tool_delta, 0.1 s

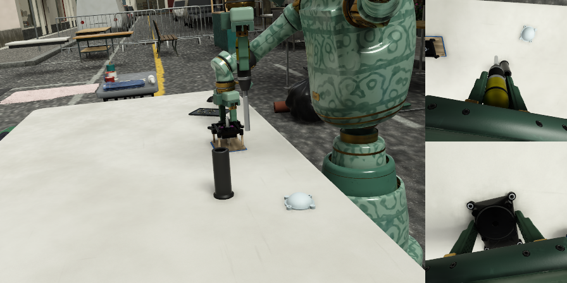R 23 414 1478, 0 100 0, 43 0 -90, 67. L 59 137 975, -1 100 0, -3 0 -100, 31. Base. Camera 428, -2 31 95, 100 8 0

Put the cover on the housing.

R500500491500499500490 L500500499500500500490
